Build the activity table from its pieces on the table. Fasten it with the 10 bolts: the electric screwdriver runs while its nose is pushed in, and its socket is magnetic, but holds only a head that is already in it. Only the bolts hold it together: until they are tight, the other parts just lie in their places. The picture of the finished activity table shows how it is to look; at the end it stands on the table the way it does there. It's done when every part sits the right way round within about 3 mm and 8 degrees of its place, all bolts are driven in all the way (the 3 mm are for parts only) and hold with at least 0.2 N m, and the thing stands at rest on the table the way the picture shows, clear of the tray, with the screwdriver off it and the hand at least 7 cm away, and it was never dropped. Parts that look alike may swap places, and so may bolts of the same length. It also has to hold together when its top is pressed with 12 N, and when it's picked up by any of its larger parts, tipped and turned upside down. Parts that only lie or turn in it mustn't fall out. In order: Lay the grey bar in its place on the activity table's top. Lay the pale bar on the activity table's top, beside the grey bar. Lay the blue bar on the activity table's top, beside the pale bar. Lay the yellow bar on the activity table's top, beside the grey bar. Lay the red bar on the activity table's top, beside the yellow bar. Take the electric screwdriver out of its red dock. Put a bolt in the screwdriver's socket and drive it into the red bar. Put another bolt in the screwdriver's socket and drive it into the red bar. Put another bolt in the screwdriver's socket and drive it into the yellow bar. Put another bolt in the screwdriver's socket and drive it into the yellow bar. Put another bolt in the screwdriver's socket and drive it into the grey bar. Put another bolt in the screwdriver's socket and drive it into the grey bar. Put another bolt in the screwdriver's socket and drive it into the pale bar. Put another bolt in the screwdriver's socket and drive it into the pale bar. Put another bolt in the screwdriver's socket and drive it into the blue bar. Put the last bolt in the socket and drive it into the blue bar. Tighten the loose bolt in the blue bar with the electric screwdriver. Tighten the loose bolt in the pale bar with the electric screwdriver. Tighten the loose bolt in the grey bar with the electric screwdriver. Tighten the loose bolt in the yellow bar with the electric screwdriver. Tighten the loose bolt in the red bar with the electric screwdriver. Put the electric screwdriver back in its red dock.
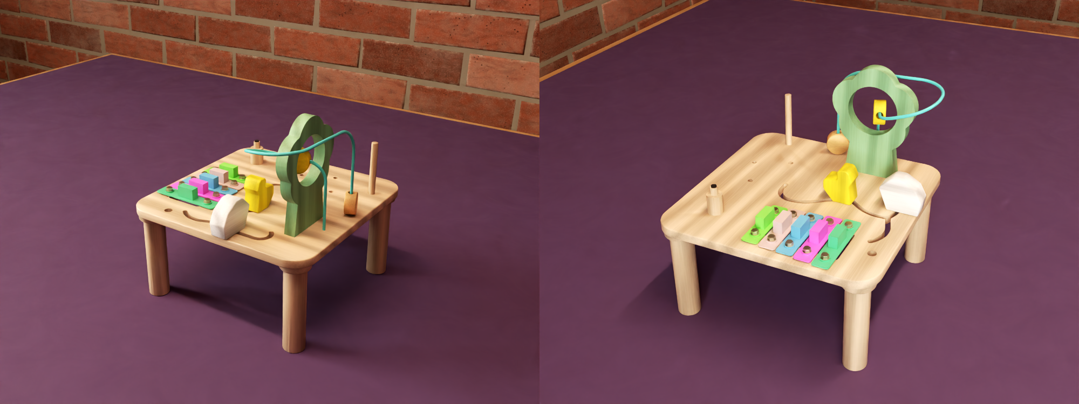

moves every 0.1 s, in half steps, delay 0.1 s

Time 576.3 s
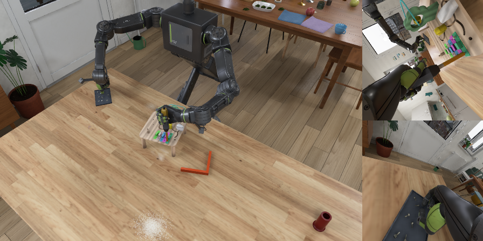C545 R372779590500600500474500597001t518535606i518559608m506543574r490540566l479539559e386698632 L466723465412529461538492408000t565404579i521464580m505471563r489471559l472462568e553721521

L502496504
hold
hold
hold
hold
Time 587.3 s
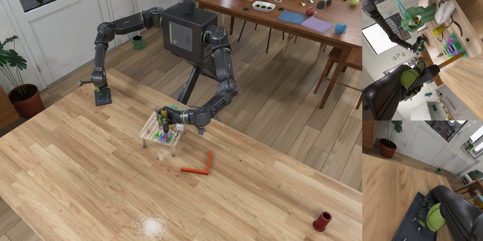C545 R368783590499600500470500595000t518538606i519555607m506543574r490540566l479539559e386700631 L465725464413530462538492408000t564403579i521465579m505471562r489472558l473463567e551721521

Rt500503500
Rt500503500i500497501
Rt500500499i500499500
Rt501502498i501497499m500500497r500500497l500500498
hold
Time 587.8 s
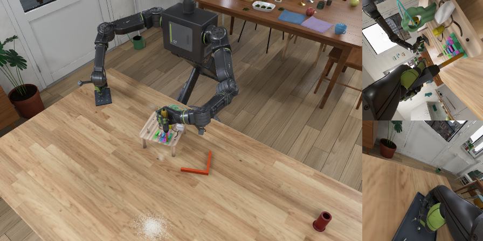C545 R368783590499600500470500595000t518540606i519553607m506543574r490540566l479539559e386700631 L465725464413530462538492408000t564403579i521465579m505471562r489472558l473463567e551721521

R500494500t500502499m500500497r500500497l501500497
R500484500i500498500m500500497r500500497
R500478500m500500497l501501498
R503478501r500501498l500501498
R503484501t500501499i500499499m500501499
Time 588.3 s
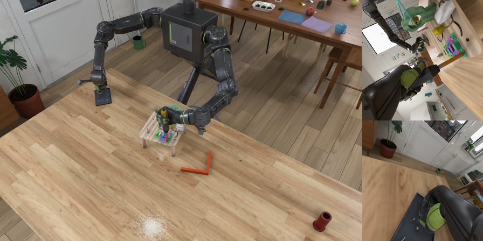C545 R368780590500600500470500595000t518540606i519553608m506543569r490540561l479540555e386699632 L465725464413530462538492408000t564403579i521465579m505471562r489472558l473463567e552721521

hold
Rr500500501l500500501
Rt500501500m500500501
hold
hold
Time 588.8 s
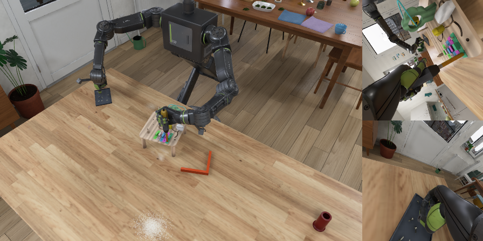C545 R368779590500600500470500595000t518540606i519553607m506544568r490541561l478540555e386698632 L465725464413530462538492408000t564404579i521465579m505471562r489472558l473463567e552721521

hold
hold
hold
hold
hold
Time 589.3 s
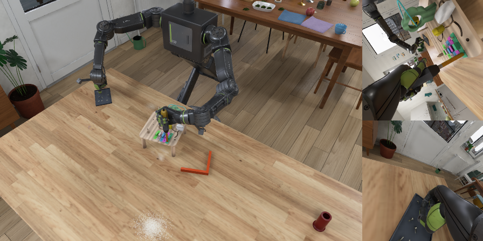C545 R368779590500600500470500595000t518540606i519553607m506544569r490541561l478540556e386698632 L465725464413530462538492408000t564404579i521465579m505471562r489472558l473463567e552721521

hold
hold
Rm500500501
hold
hold
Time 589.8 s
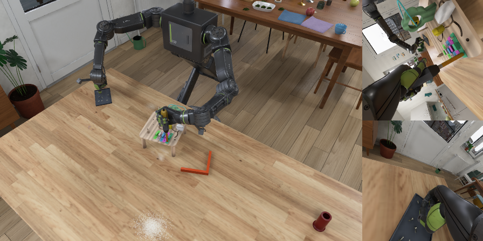C545 R368779590500600500470500595000t518540606i519553607m506544569r490541561l478540556e386698632 L465725464413530462538492408000t564404579i521465579m505471562r489472558l473463567e552721521

hold
hold
hold
hold
hold
